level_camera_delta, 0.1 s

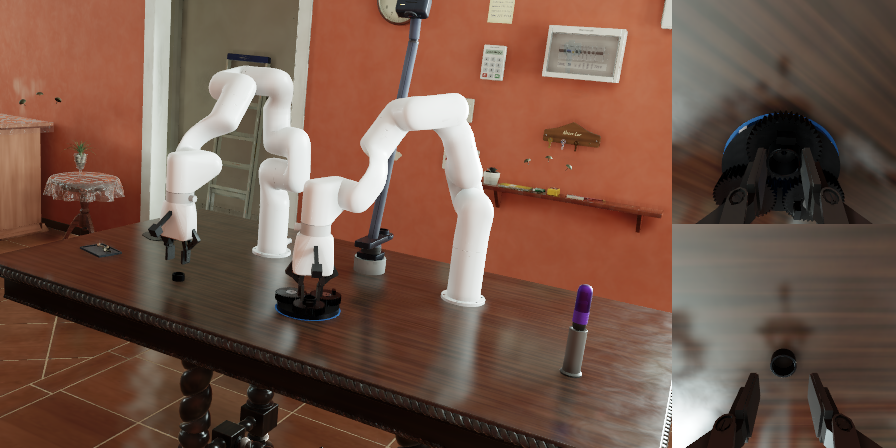R -392 571 1886, 0 100 0, -88 0 48, 48. L -15 580 1690, 0 100 1, -99 0 -13, 34. Camera 649, 2 23 97, 100 -9 0

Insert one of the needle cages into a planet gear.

R500500500500500500501 L502502501500531500466
